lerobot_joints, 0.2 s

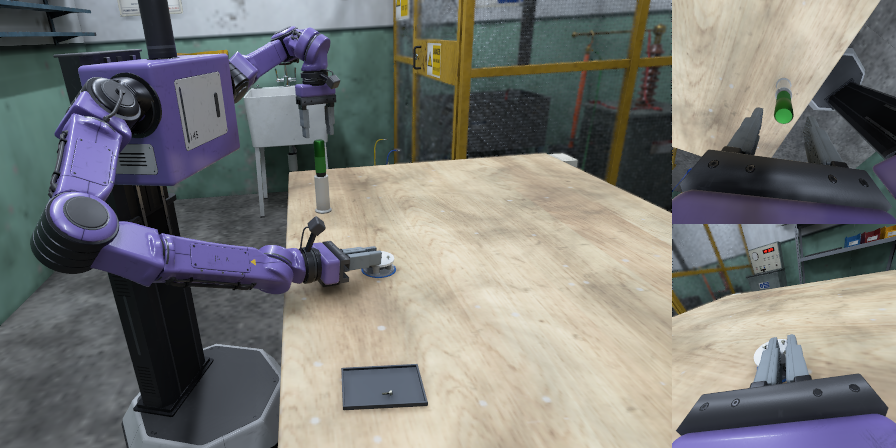R joints 40 61 97 108 104 -30 -30, 536 -138 45, 80 59 -10, 60 -80 0, 12. L joints 137 69 60 139 -36 -106 -134, 334 213 227, 0 0 -100, -80 -60 0, 58. Torso joints 700. Camera 683 -969 469, -24 89 -38, 97 24 -5
{"right_j1.pos": 39.9, "right_j2.pos": 61.0, "right_j3.pos": 97.2, "right_j4.pos": 108.0, "right_j5.pos": 103.7, "right_j6.pos": -30.5, "right_j7.pos": -29.7, "right_grip.pos": 13, "left_j1.pos": 136.6, "left_j2.pos": 68.6, "left_j3.pos": 59.7, "left_j4.pos": 138.9, "left_j5.pos": -35.7, "left_j6.pos": -105.6, "left_j7.pos": -134.5, "left_grip.pos": 61, "t1.pos": 700.3}

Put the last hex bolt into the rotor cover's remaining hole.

{"right_j1.pos": 42.0, "right_j2.pos": 65.2, "right_j3.pos": 98.5, "right_j4.pos": 112.3, "right_j5.pos": 110.8, "right_j6.pos": -26.6, "right_j7.pos": -33.3, "right_grip.pos": 13, "left_j1.pos": 136.6, "left_j2.pos": 68.6, "left_j3.pos": 59.7, "left_j4.pos": 138.9, "left_j5.pos": -35.7, "left_j6.pos": -105.6, "left_j7.pos": -134.4, "left_grip.pos": 61, "t1.pos": 700.3}
